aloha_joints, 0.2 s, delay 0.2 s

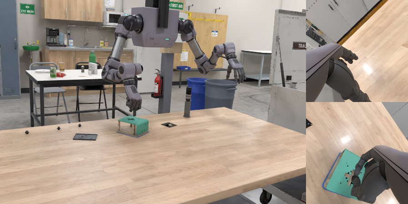R joints -1 21 111 24 -89 -13, 414 -358 122, -25 -15 -96, 90 32 -29, 0, tips 15 35 108, 21 54 110, 5 44 68, -12 41 61, -27 38 55. L joints 1 34 131 33 -88 13, 447 341 271, 0 0 -100, -98 17 0, 96, tips 15 12 123, 26 -105 124, 5 -106 125, -16 -106 122, -40 -102 103. Torso joints 527. Base. Camera 1881 -1093 560, -84 50 -23, 50 87 6
[0.013, 0.597, 2.287, 0.568, -1.532, 0.235, 1.00, 0.015, 0.012, 0.123, 0.026, -0.105, 0.124, 0.005, -0.106, 0.125, -0.016, -0.106, 0.122, -0.040, -0.102, 0.103, -0.016, 0.360, 1.944, 0.417, -1.546, -0.228, 0.00, 0.015, 0.035, 0.108, 0.021, 0.054, 0.110, 0.005, 0.044, 0.068, -0.012, 0.041, 0.061, -0.027, 0.038, 0.055, 0.527, 0.000, 0.000, 0.000]

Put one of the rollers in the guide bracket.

[0.012, 0.599, 2.287, 0.570, -1.531, 0.236, 1.00, 0.015, 0.012, 0.123, 0.026, -0.105, 0.124, 0.005, -0.106, 0.125, -0.016, -0.106, 0.122, -0.040, -0.102, 0.103, -0.014, 0.325, 1.908, 0.386, -1.520, -0.253, 0.00, 0.016, 0.038, 0.107, 0.022, 0.051, 0.108, 0.005, 0.044, 0.069, -0.011, 0.041, 0.062, -0.027, 0.038, 0.055, 0.527, 0.000, 0.000, 0.000]
